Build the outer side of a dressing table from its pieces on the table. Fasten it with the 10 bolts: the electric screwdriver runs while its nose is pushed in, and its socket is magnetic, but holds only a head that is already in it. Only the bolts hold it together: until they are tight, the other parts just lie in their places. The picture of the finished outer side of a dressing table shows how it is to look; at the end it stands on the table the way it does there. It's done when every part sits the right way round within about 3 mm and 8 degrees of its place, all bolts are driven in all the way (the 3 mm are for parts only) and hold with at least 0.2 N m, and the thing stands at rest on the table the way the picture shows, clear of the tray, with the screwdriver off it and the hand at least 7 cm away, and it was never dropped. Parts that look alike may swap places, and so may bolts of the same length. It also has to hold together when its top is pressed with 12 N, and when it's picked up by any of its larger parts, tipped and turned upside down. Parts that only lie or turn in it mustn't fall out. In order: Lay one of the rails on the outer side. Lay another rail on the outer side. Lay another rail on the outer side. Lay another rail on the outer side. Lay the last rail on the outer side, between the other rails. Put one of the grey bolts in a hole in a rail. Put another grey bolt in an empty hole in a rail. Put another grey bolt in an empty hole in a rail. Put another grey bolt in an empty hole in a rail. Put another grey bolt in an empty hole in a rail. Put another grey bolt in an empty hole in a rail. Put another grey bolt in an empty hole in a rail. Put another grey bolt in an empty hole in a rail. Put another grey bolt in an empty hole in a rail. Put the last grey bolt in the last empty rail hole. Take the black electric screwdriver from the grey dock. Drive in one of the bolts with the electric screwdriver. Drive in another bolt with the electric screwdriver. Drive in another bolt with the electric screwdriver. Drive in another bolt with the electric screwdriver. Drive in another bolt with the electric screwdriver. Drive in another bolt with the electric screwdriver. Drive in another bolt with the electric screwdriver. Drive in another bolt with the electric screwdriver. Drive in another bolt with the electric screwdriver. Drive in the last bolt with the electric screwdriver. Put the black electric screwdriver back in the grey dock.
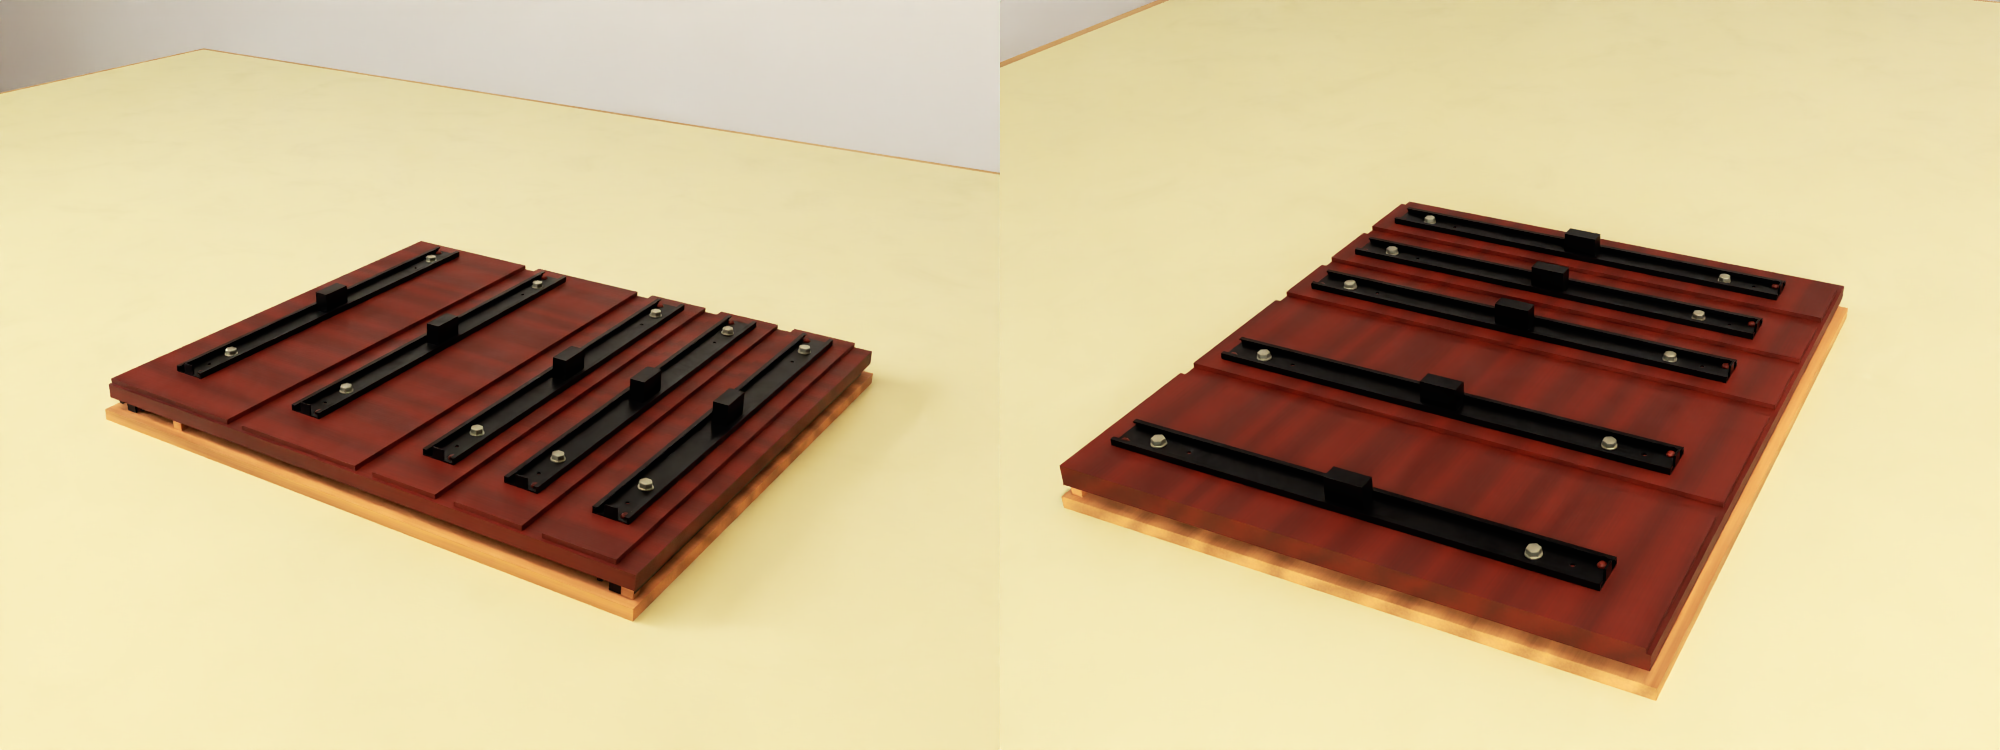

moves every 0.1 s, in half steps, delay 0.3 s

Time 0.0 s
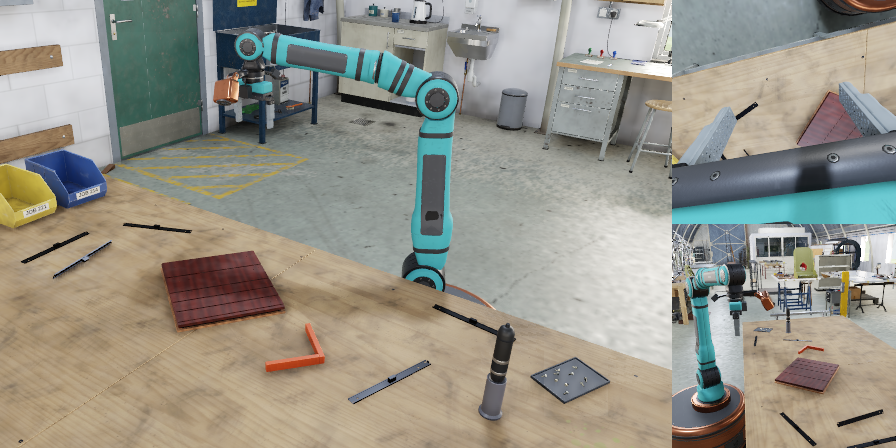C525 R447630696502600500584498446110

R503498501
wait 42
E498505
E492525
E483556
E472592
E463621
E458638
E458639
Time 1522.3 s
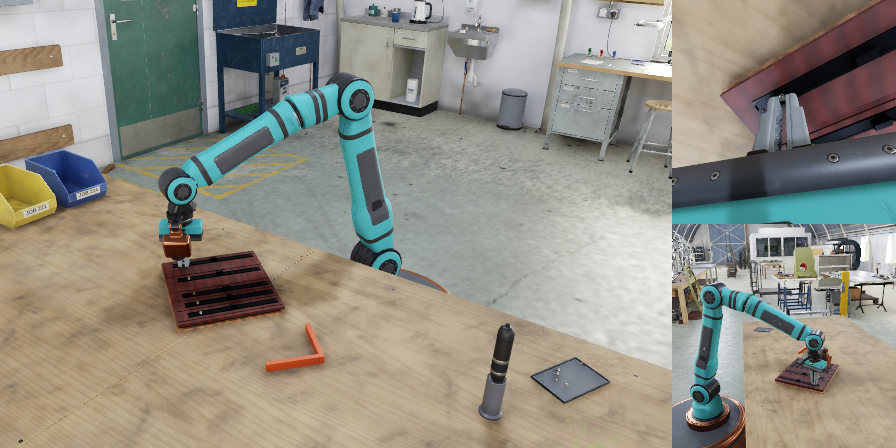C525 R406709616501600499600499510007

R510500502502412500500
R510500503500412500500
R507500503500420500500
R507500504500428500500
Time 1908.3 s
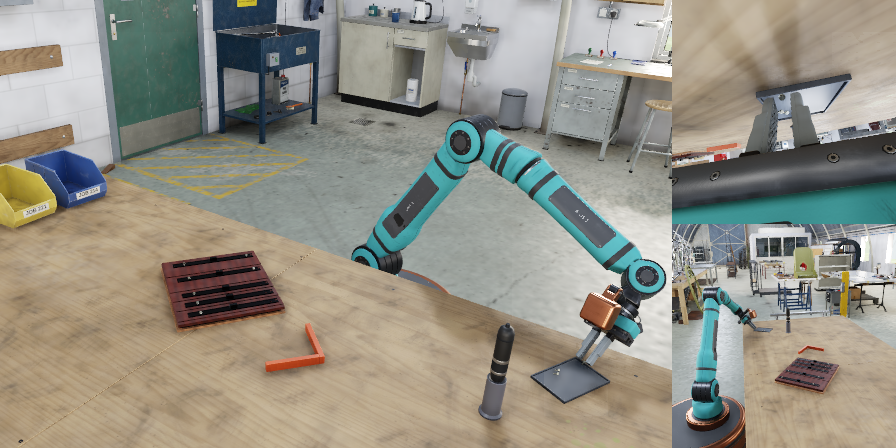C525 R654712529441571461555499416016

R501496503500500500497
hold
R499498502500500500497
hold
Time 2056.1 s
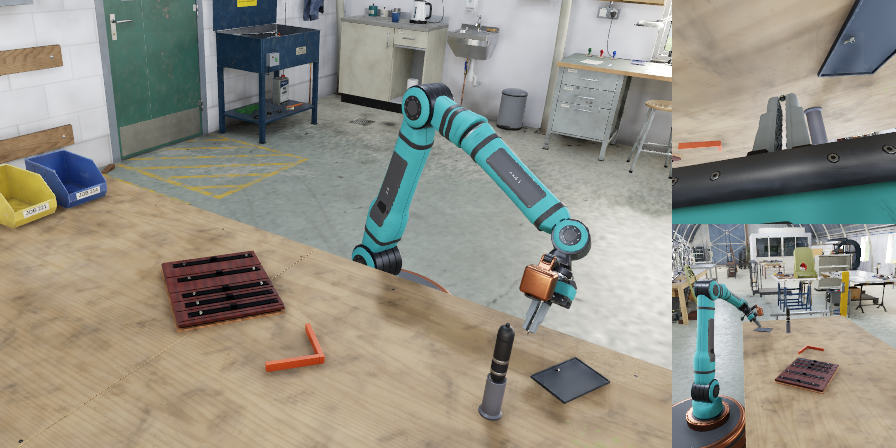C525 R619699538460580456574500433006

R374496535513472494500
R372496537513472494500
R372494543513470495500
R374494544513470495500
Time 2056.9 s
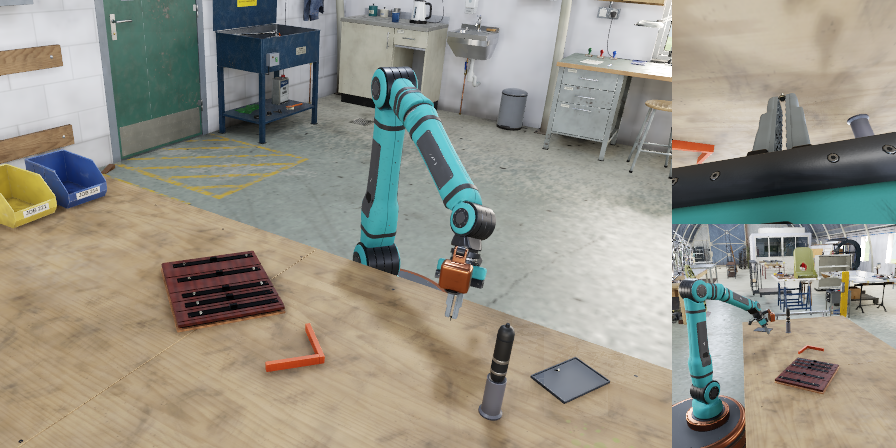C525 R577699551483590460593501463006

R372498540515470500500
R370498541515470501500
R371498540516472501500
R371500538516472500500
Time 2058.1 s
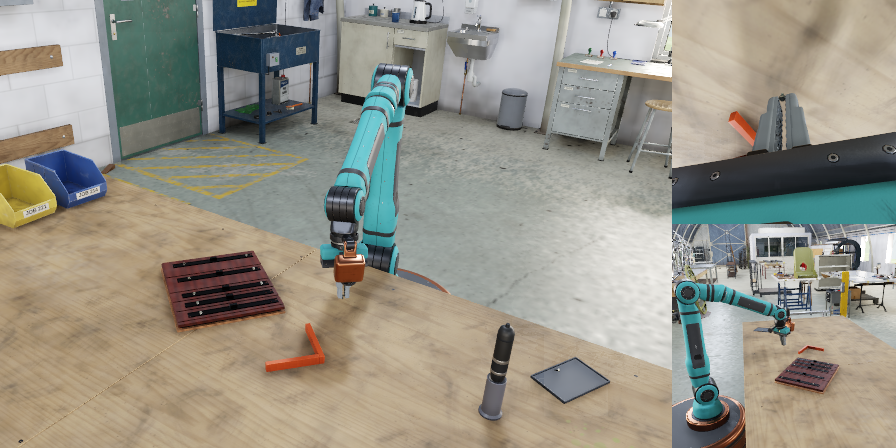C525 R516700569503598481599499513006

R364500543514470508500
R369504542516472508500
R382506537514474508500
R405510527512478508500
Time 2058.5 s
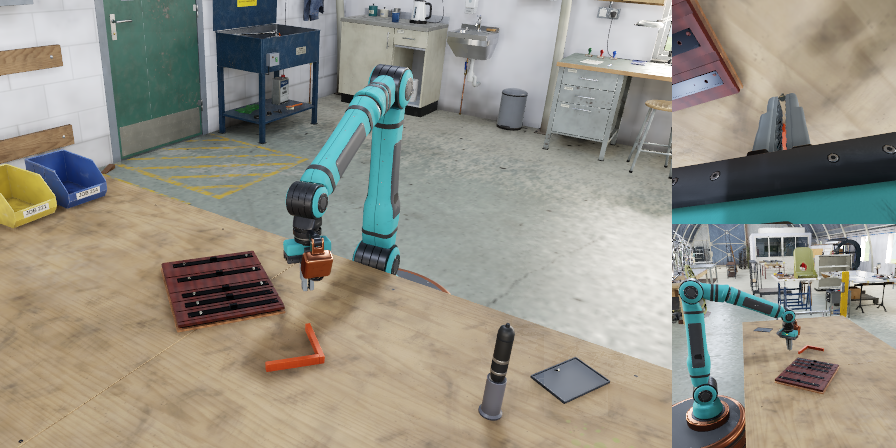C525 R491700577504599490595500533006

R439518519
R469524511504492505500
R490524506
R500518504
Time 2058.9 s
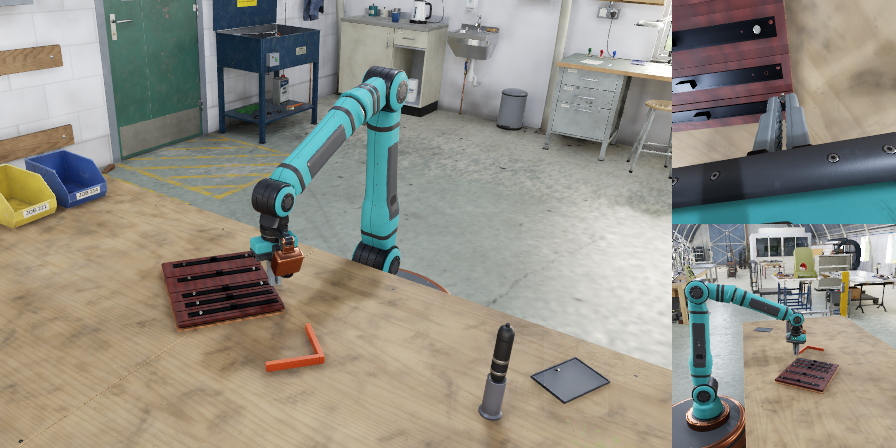C525 R470701583502600498588499547006

R501512503
R501506503
R501502503
hold
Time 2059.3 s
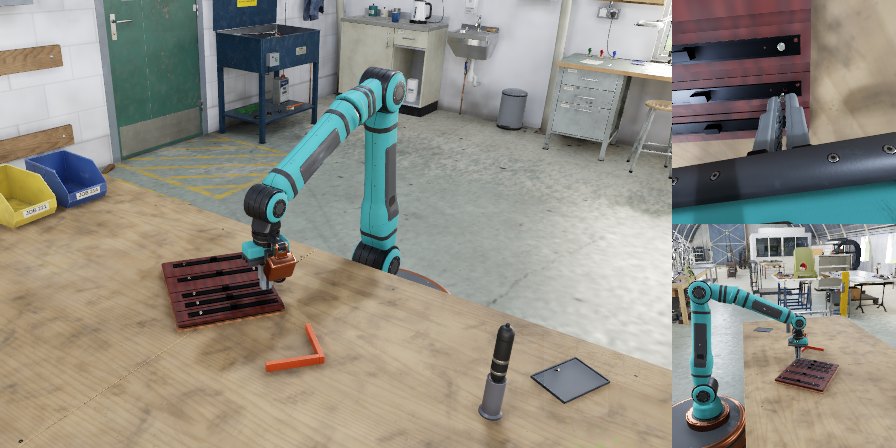C525 R466705585500600500587500550006

hold
hold
hold
hold
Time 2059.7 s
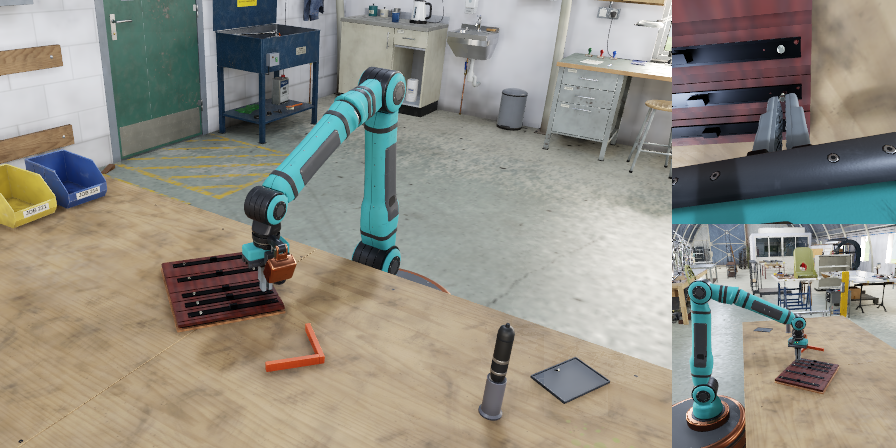C525 R467706585500600500587500550006

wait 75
R502500501
R504502500502500501500
R504504500503500499500
R504504500
R504504500
hold
R502502501
R501502503
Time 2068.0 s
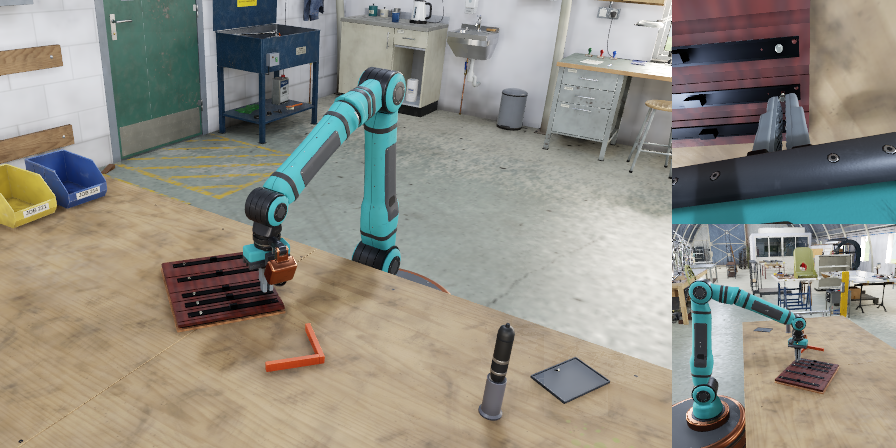C525 R467707585500600501587499550006

hold
R501502503
R502500501
hold
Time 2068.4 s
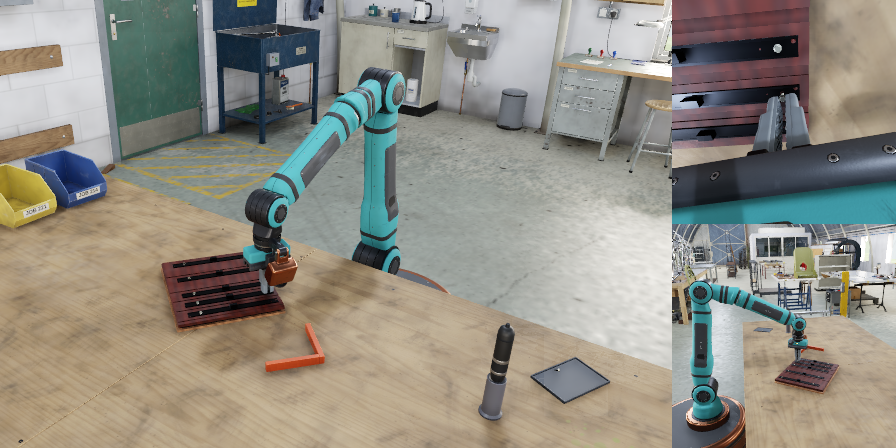C525 R467708585500600501587499550006

hold
hold
hold
hold
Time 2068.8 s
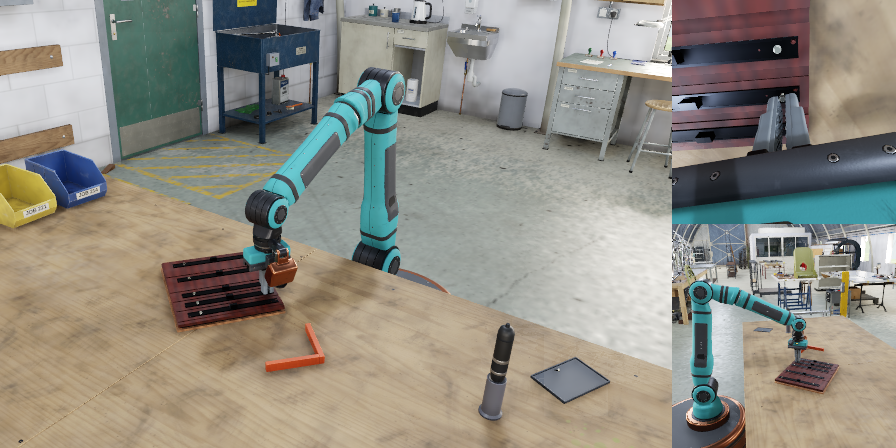C525 R467708585500600501587499550006

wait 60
R502500501
R500502500
hold
R499502502
hold
R501500503502492501500
R502498501502478501500
R503498502501454503500
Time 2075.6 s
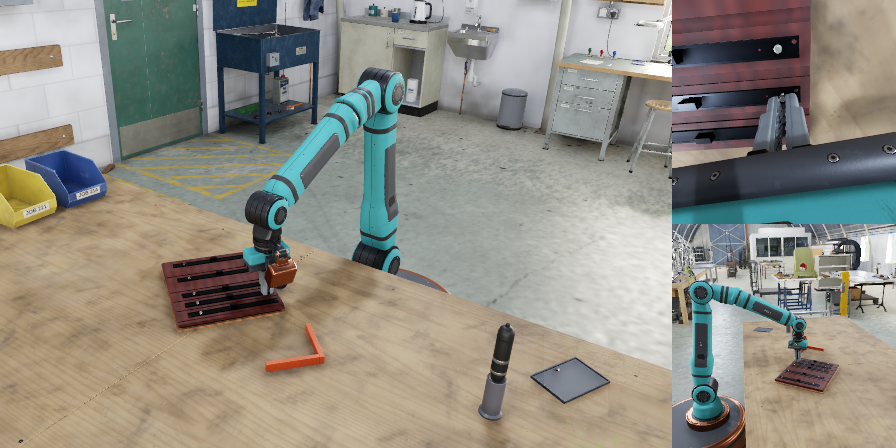C525 R467709585500600501587499550006

R505498503499426502500
R505500506499410502500
R503500506501412501500
R502500506501422502500
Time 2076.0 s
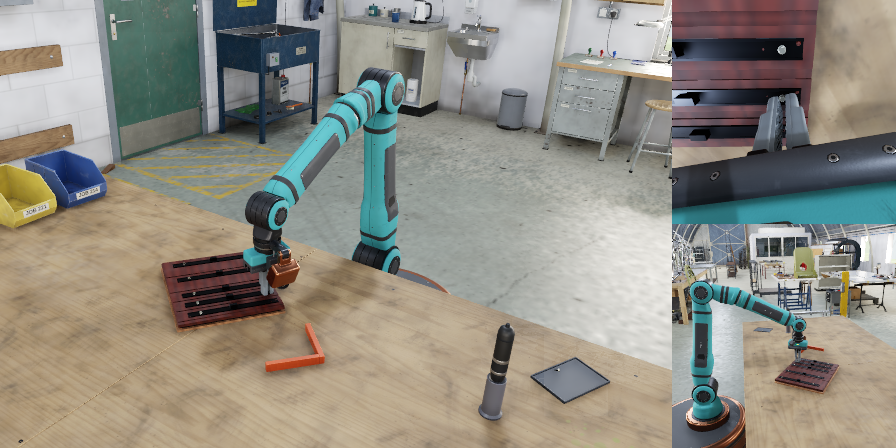C525 R467709585500600502581499559006

R503500505503428501500
R503500505502430499500
R502500506503432501500
R501498506500432502500
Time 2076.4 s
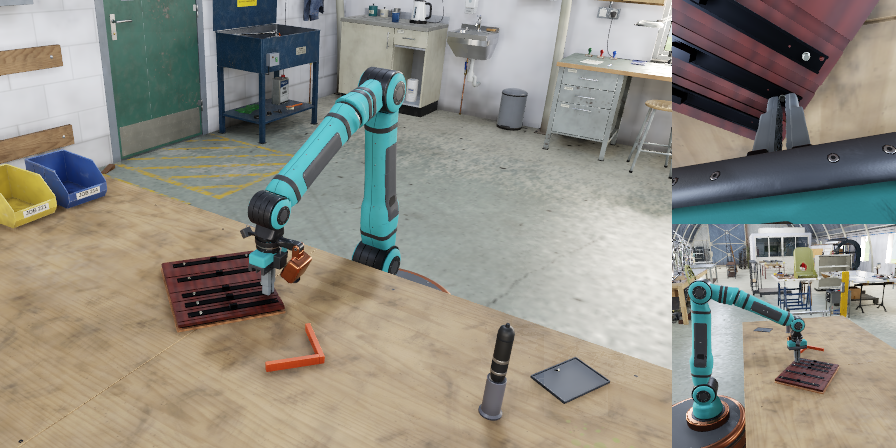C525 R468709586498600501542500591006

R501498506500432502500
R500498506500424500500
R499498508502410500500
R498498508502410502500
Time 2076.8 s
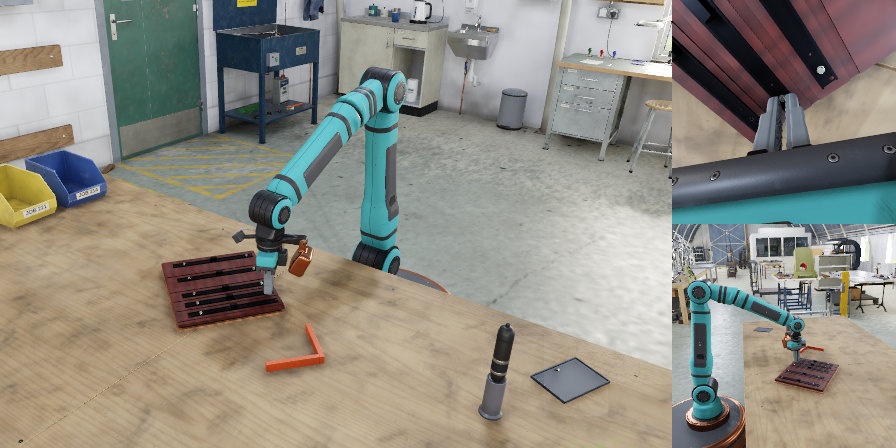C525 R468709586498600501502499600006

R500498506501424503500
R500498504
R502500504500494500500
R503500502500532500500
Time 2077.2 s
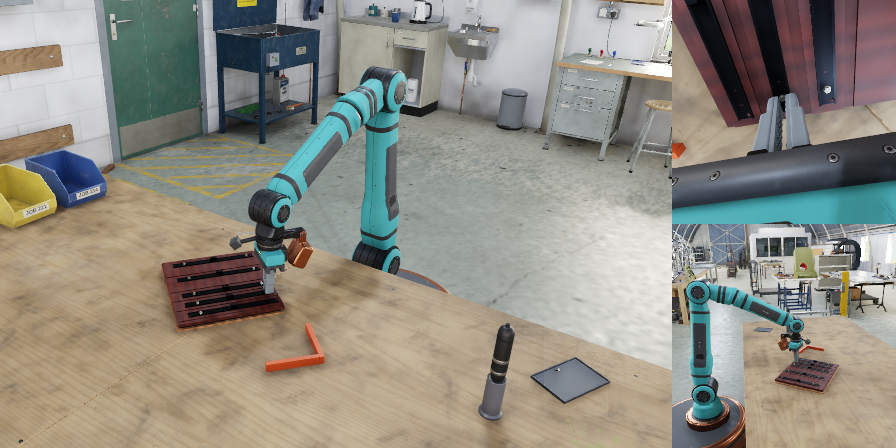C525 R468709587499600500455499589006

R504500501501564498500
R504500498501588498500
R504500497499606497500
R501500496499618497500
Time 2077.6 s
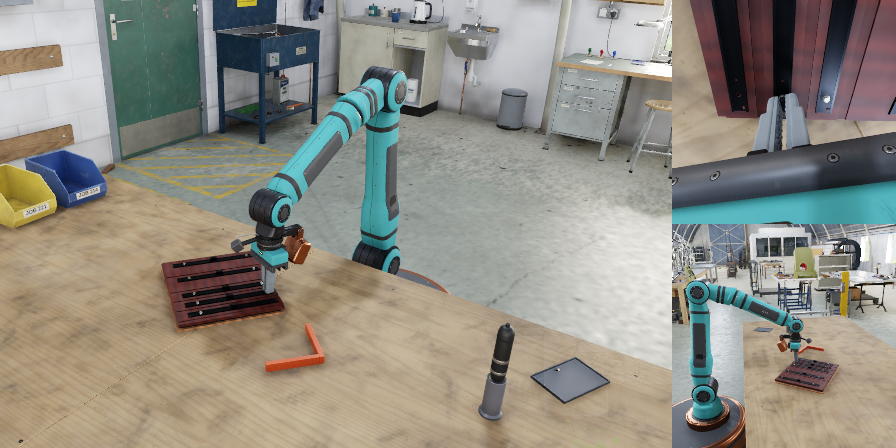C525 R468709587498600499441499581006

R501500494498624498500
R500500494498624496500
R499500494498624498500
R497500497499624498500
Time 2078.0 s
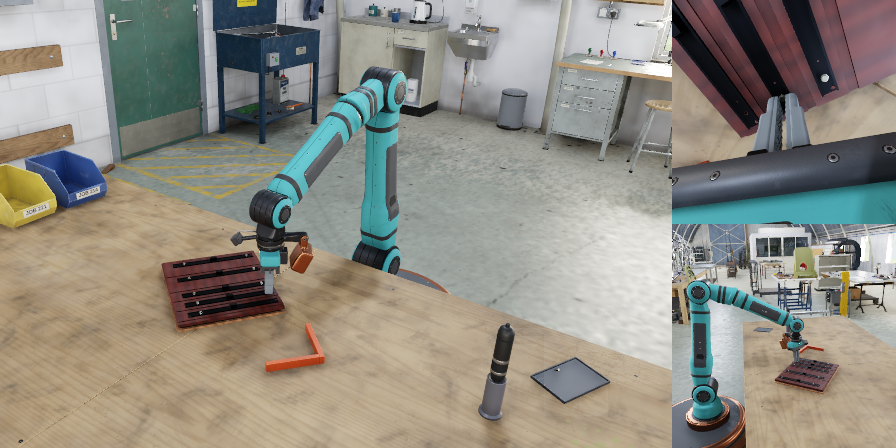C525 R468709586498600501496499600006

R495500498499624498500
R494500499497624497500
R496500499497624497500
R496500500498624499500
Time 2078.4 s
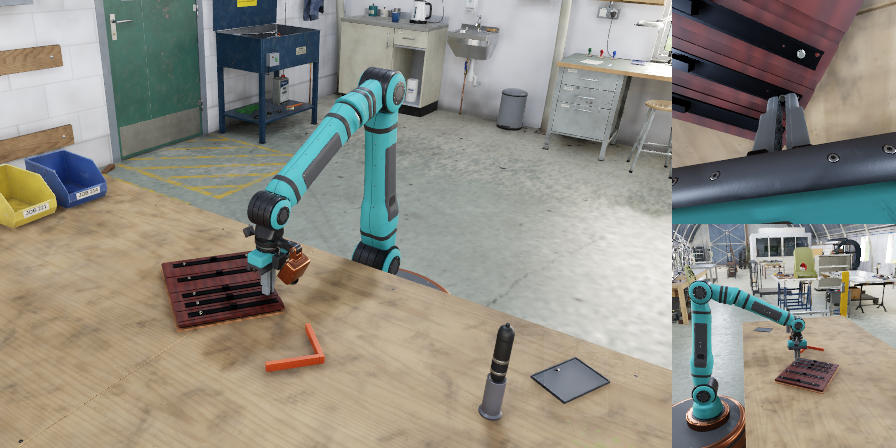C525 R468709585499600502563499578006

R494500500501624498500
R494500501500624498500
R494500502498624498500
R494502503498624498500
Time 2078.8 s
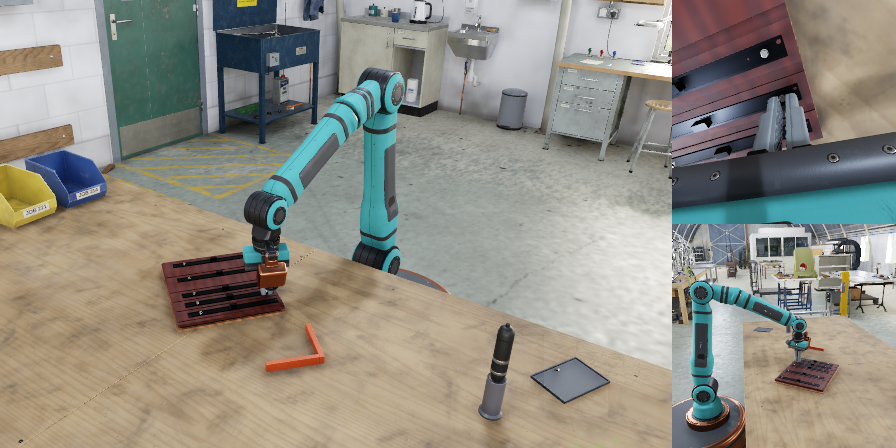C525 R467709585500600501597499526006

R495502504497622499500
R497502507499622498500
R498502507499622499500
R499502507498622499500
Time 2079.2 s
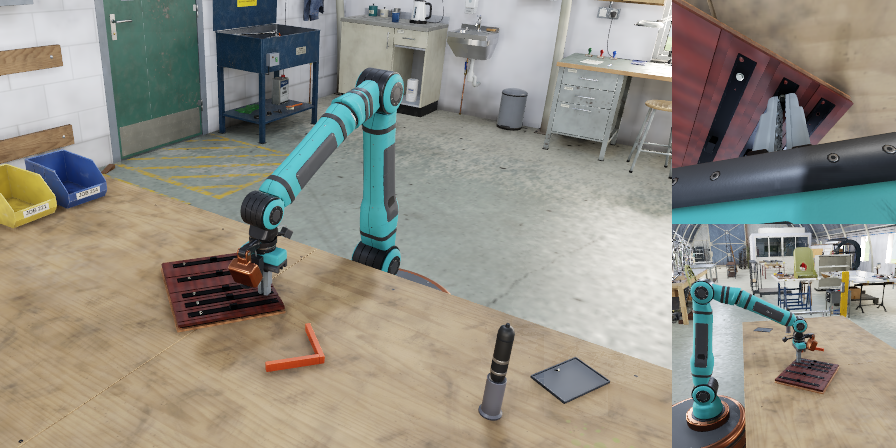C525 R465709585502600501585499448006

R501502507500622500500
R502502507501622498500
R503502508500622498500
R504502508498622498500
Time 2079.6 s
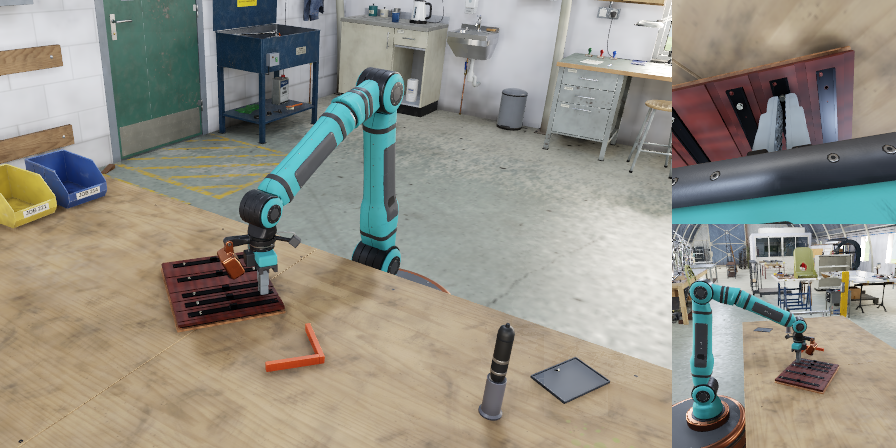C525 R465709586502600499530499405006

R506502507500622498500
R507502506499622498500
R508500504499622496500
R508500503497622497500
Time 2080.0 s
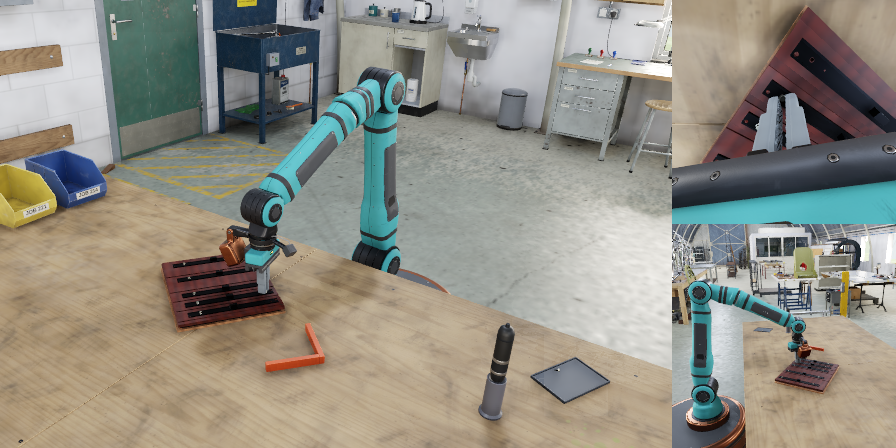C525 R465709587501600499468499405006

R510500503498622496500
R510500502499618497500
R510502501499610498500
R508502501498594498500
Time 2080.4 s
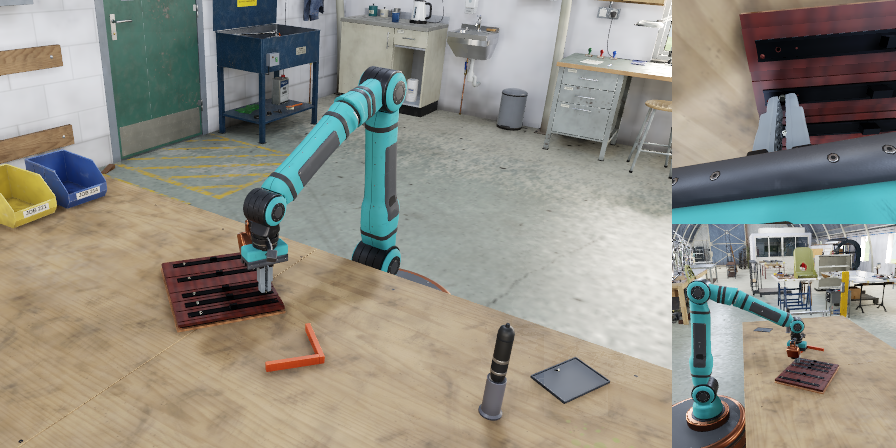C525 R466709588500600498410499457006

R506502500500572498500
R506502501500546498500
R504502501499524498500
hold
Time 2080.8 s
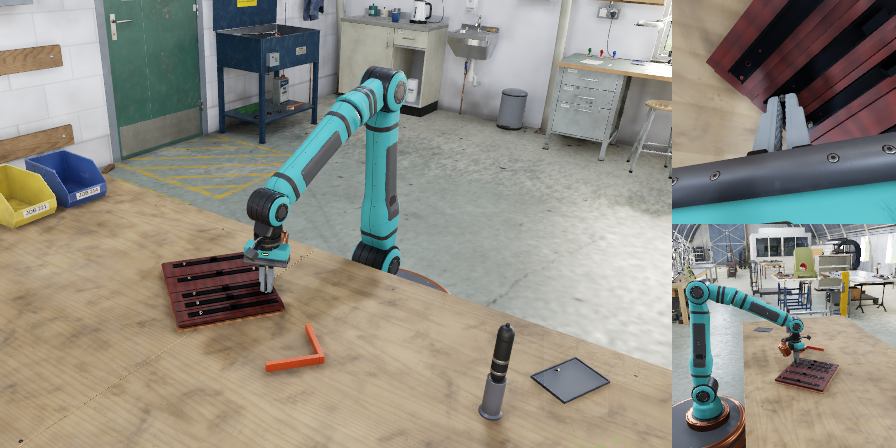C525 R467709588498600499401498515006

hold
hold
hold
hold
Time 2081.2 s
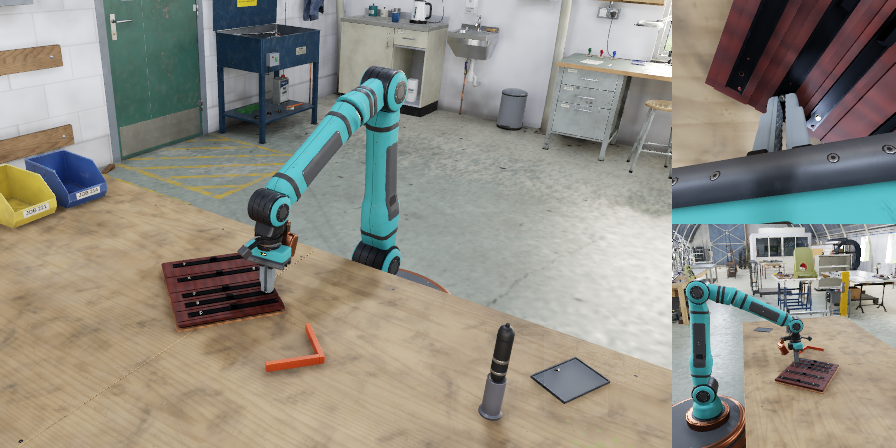C525 R467709588498600499409499541006

hold
hold
hold
hold
hold
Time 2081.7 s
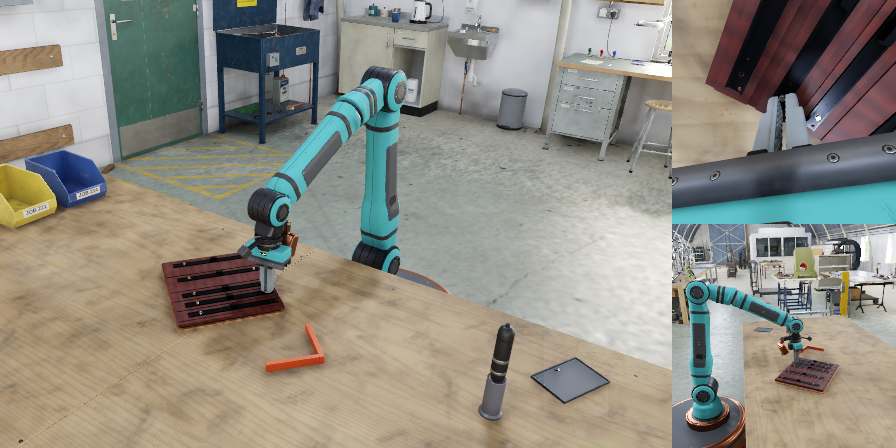C525 R467709588498600499409499541006

hold
hold
hold
hold
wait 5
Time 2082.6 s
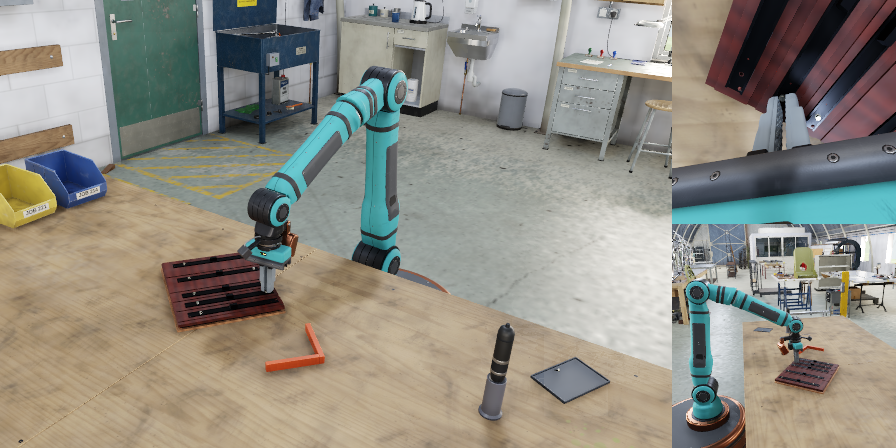C525 R467709588498600499409499541006

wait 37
R503500501
hold
R503498503
hold
hold
hold
R503498501502500499503
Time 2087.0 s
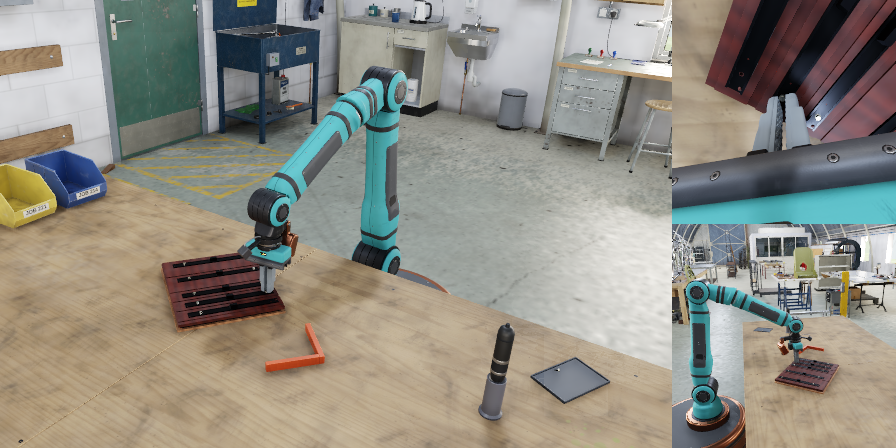C525 R467709588498600499409499541006

hold
R501498502500500500508
hold
hold
hold
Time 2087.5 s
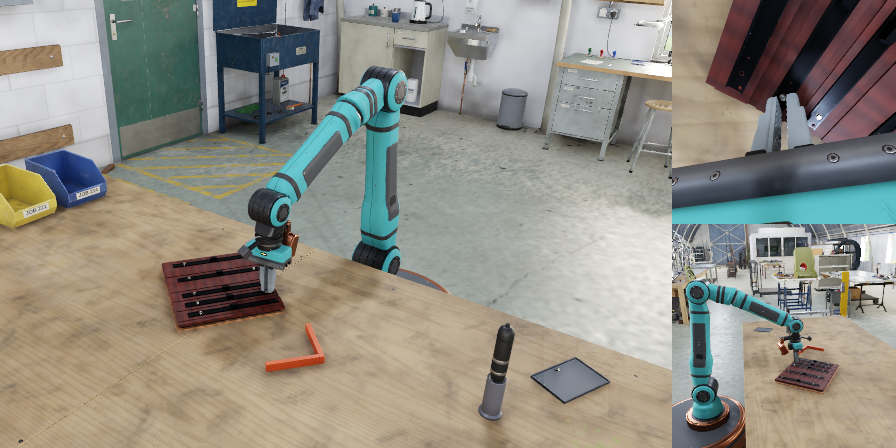C525 R467709588498600499409499541016

hold
hold
hold
hold
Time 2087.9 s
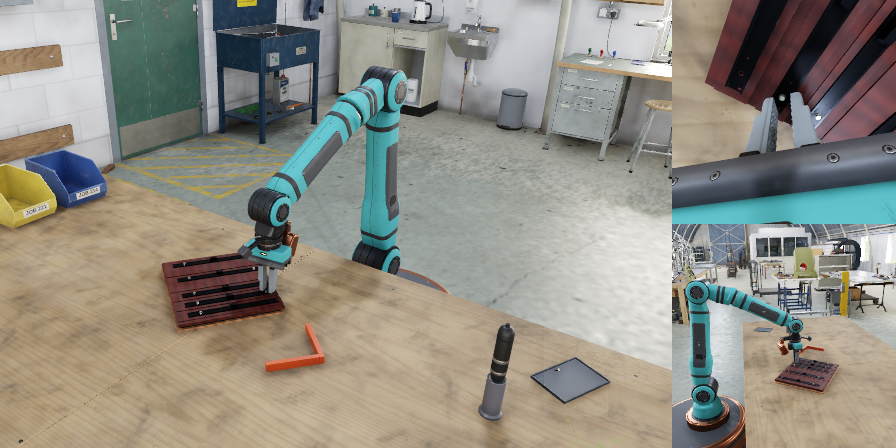C525 R467709588498600499409499541016

hold
hold
hold
hold
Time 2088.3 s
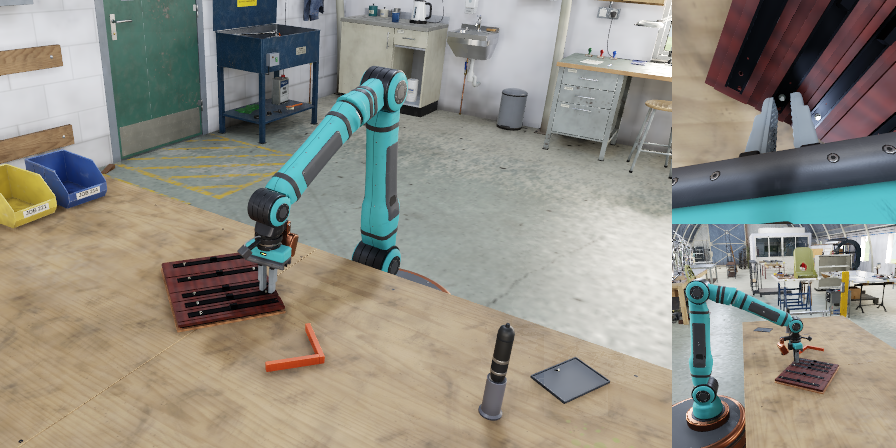C525 R467709588498600499409499541016

hold
hold
hold
hold
hold
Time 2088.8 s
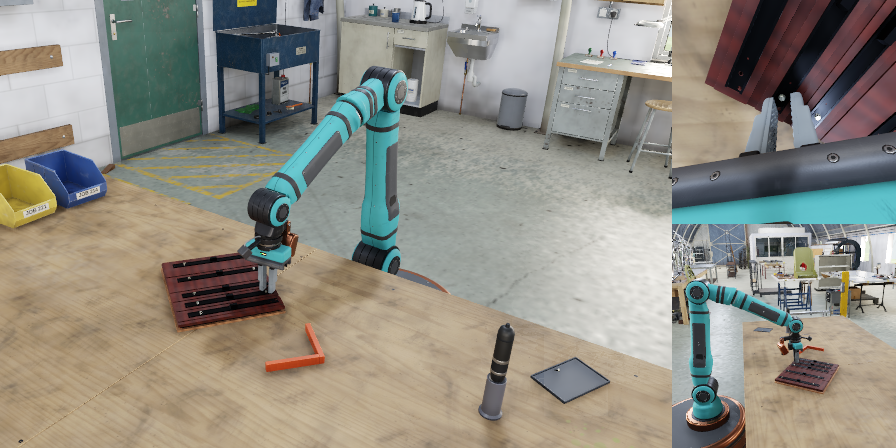C525 R467709588498600499409499541016

hold
hold
hold
hold
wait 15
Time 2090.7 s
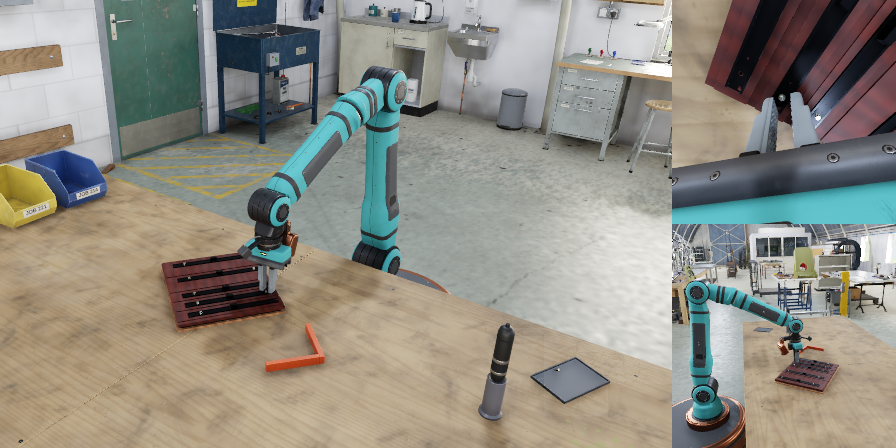C525 R467709588498600499409499541016

hold
hold
hold
hold
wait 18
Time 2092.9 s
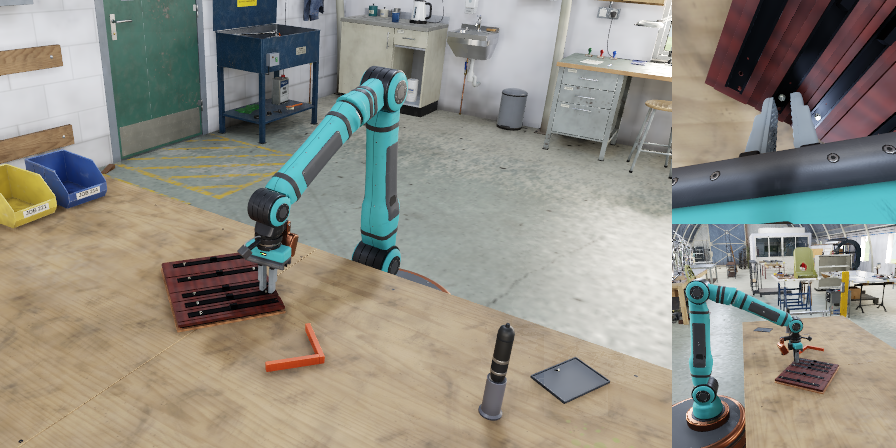C525 R467709588498600499409499541016

hold
hold
hold
hold
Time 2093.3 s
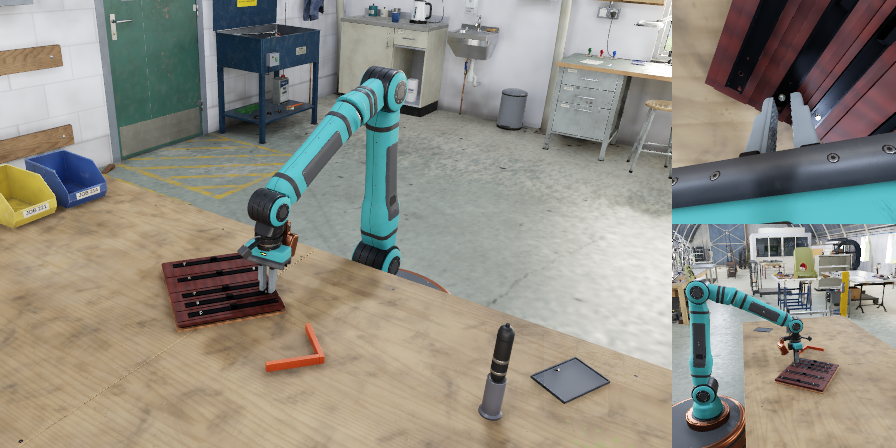C525 R467709588498600499409499541016

hold
hold
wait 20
R503494501
R506478499502498499500
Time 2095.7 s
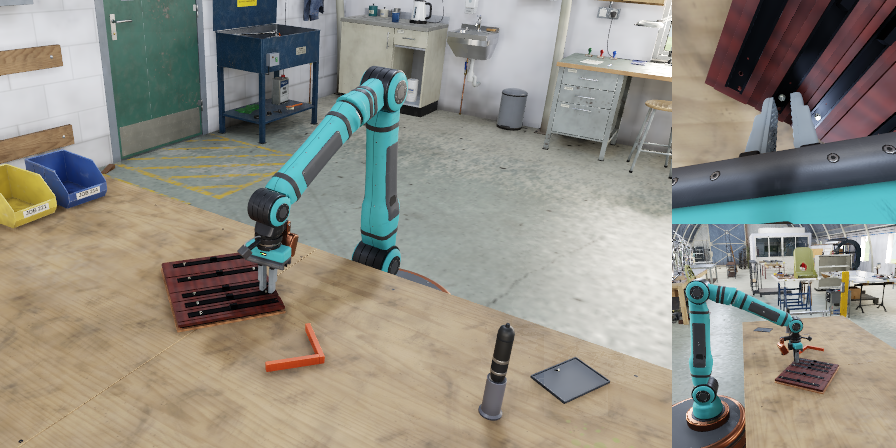C525 R467709588498600499409499541016

R514458496502496499500
R544456485505488498500
R580464474507480497500
R611478464511472495500
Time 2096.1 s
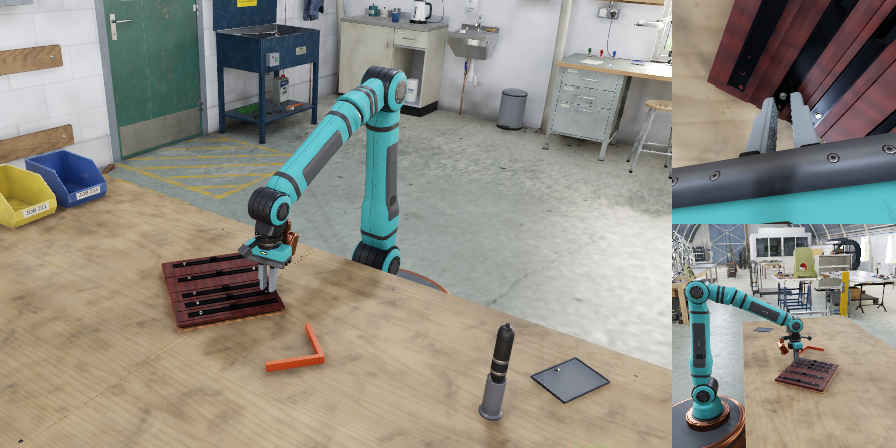C525 R467707588498600499409499541016

R622486462513468495500
R628492459513468496500
R627496458513466496500
R626496458514466497500
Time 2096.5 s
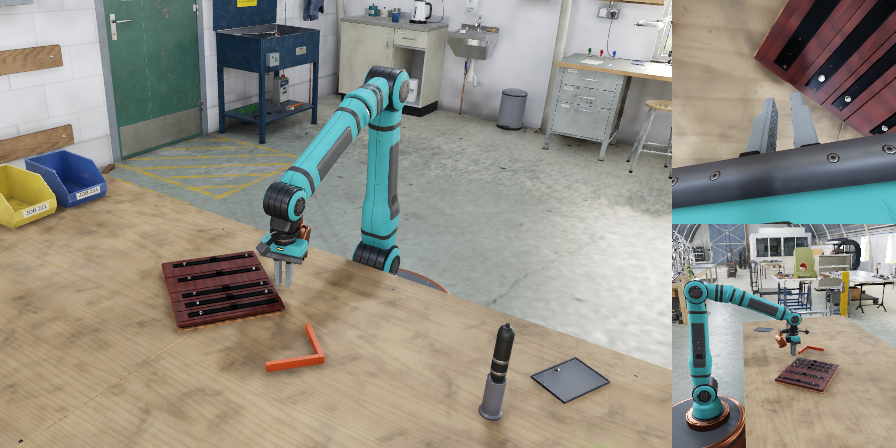C525 R478702584500600503405499532016

R623496461515466495500
R620498460516468496500
R619498456516468497500
R621500456514468500500
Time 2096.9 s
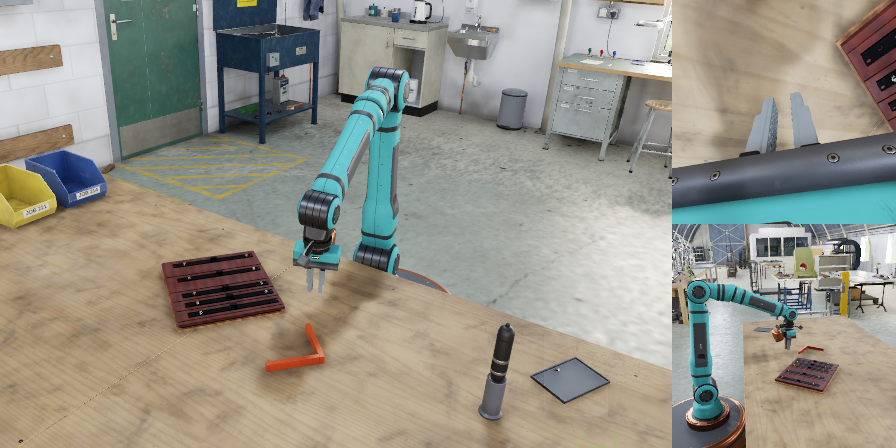C525 R501701576500599512401498511016

R621500459514466500500
R621502461514466501500
R619502459514468500500
R618504456514468500500
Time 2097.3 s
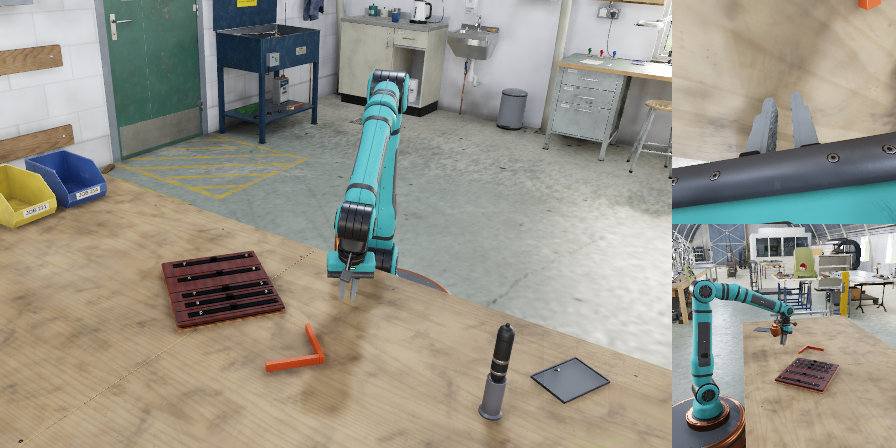C525 R521701569497598521400499492016

R620502454514468501500
R624500454514468504500
R628494454513468504500
R628494453513468505500
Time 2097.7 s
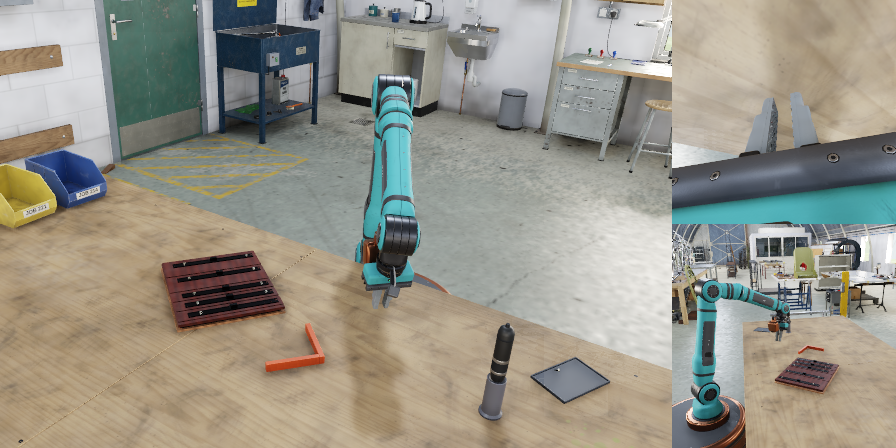C525 R538701563492596527403499475016

R626496453513468505500
R624498457513468506500
R620498462512468507500
R616496462512468507500
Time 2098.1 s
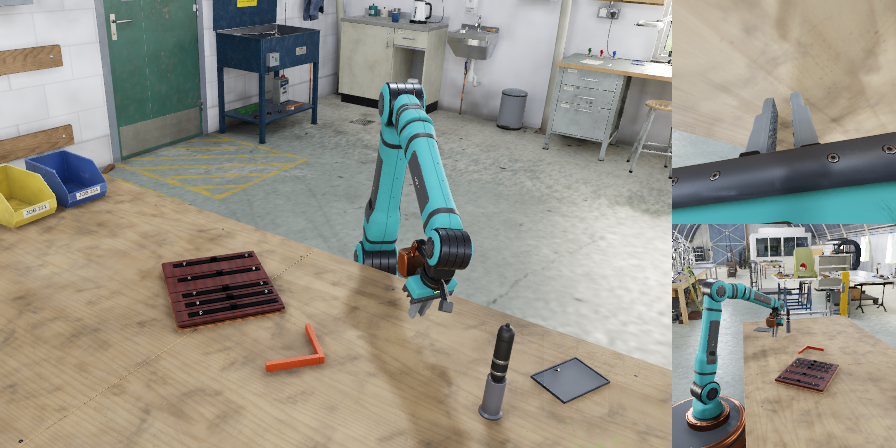C525 R562701553482593533411499455016

R615496457512468508500
R617498452511468508500
R620500454512468510500
R621500455512468511500
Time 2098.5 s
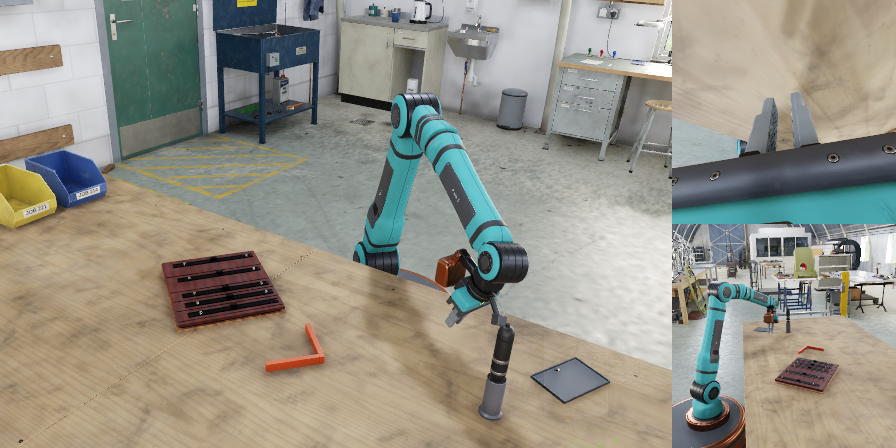C525 R582701546472589536421499439016

R619498457509468511500
R618496457508468512500
R619494455507468512500
R619496452507470512500
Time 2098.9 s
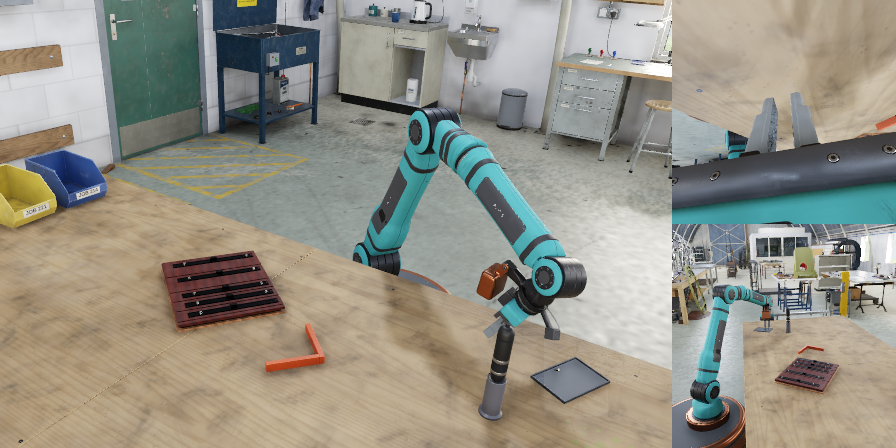C525 R603701537459584536434500425016

R616500450508470512500
R602508456507472512500
R585518464506476510500
R555528481502484508500
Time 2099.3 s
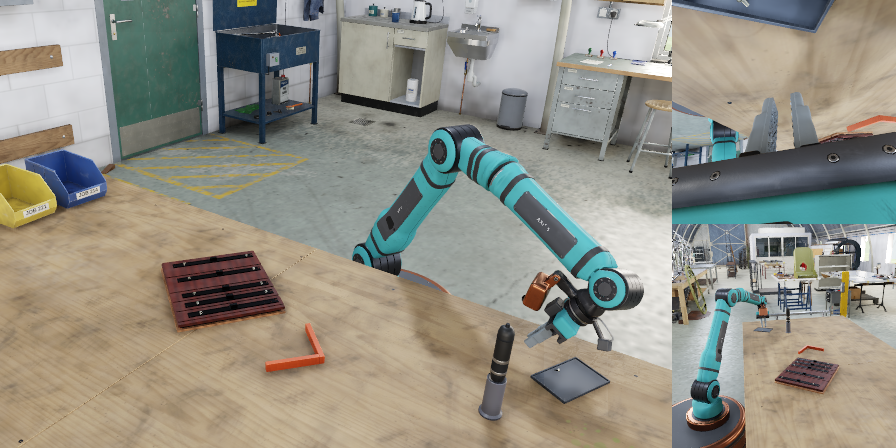C525 R623700529447579531449500414016

R527534492
R504530500
R496522502
R497514503
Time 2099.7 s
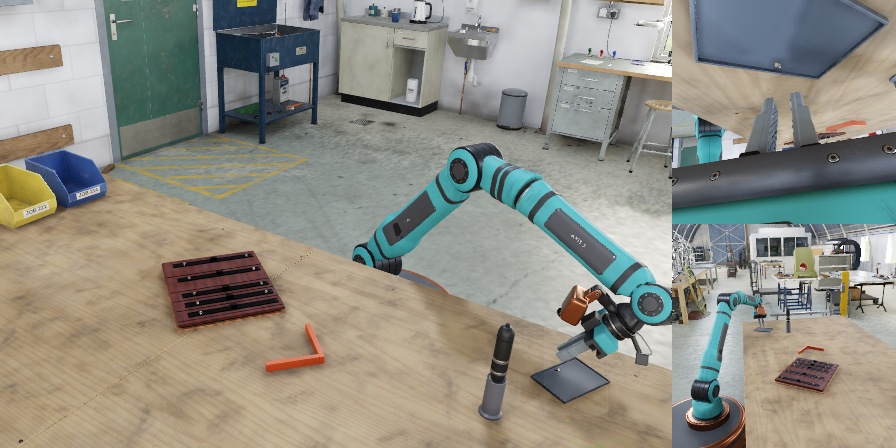C525 R637704523439575526461500408016

R499508503
hold
hold
hold
